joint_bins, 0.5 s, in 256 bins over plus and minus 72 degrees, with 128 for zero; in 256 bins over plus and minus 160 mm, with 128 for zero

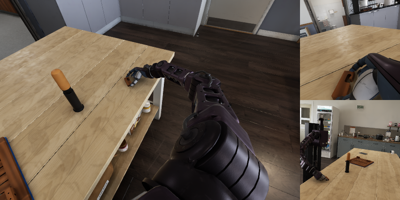R joints 30 61 -37 53 136 -36 -15, 550 -440 773, 36 70 -62, 89 -45 0, 38, tips 13 6 105, 13 75 105, 6 37 54, -8 34 48, -17 34 44. Torso joints 582. Base. Head -51 50. Camera 99 -63 1299, 41 -50 -77, -77 -63 0

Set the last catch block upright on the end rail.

128 133 127 136 126 130 135 72 128 128 128 128 128 128 128 128 128 127 129 127 128 129 127 128 128 128 128 128 128
